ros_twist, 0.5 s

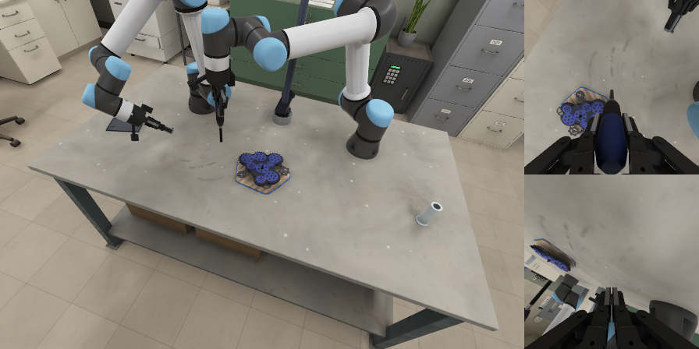R 401 -402 101, -43 65 -63, -51 -75 -43, 2. L 393 -156 273, 0 0 -100, -74 -67 0, 30. Camera 1088 195 796, -65 -16 -75, -32 95 7

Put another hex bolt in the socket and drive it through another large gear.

right_twist: {linear: {x: 0.026, y: 0.225, z: -0.004}, angular: {x: 0.11, y: 0.81, z: -0.06}}
right_gripper: {position: 0.000}
left_twist: {linear: {x: 0.000, y: 0.000, z: 0.000}, angular: {x: 0.00, y: 0.00, z: 0.00}}
left_gripper: {position: 0.020}
